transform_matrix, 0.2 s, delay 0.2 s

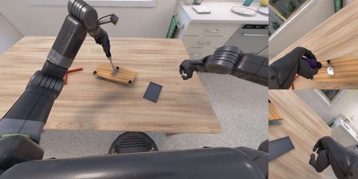R 433 -299 162, -1 0 -100, 100 0 -1, 1, tips 17 35 106, 18 59 107, 6 43 74, -10 40 66, -21 39 60. L 600 126 231, -7 -4 -100, -100 -1 7, 23, tips 14 -26 124, 24 -64 125, 6 -65 125, -10 -43 56, -22 -42 51. Base. Head -3 53. Camera 107 -6 559, 53 -3 -85, -6 -100 0
right matrix: 0.003 1.000 -0.005 0.433 1.000 -0.003 0.001 -0.299 0.001 -0.005 -1.000 0.162; gripper: 0.001; thumb: 0.017 0.035 0.106; index: 0.018 0.059 0.107; middle: 0.006 0.043 0.074; ring: -0.010 0.040 0.066; little: -0.021 0.039 0.060
left matrix: 0.010 -0.997 -0.071 0.600 -0.999 -0.008 -0.038 0.126 0.037 0.071 -0.997 0.231; gripper: 0.023; thumb: 0.014 -0.026 0.124; index: 0.024 -0.064 0.125; middle: 0.006 -0.065 0.125; ring: -0.010 -0.043 0.056; little: -0.022 -0.042 0.051
base: 0.000 0.000 0.000
head: -0.059 0.922

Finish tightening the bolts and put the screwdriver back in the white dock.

right thumb: 0.018 0.035 0.106; middle: 0.006 0.043 0.073; ring: -0.010 0.040 0.065
left matrix: 0.023 -0.999 -0.040 0.598 -0.999 -0.024 0.036 0.119 -0.037 0.039 -0.999 0.225; gripper: 0.008; thumb: 0.015 -0.050 0.116; index: 0.022 -0.053 0.122; middle: 0.006 -0.053 0.120; ring: -0.010 -0.042 0.056; little: -0.021 -0.042 0.051
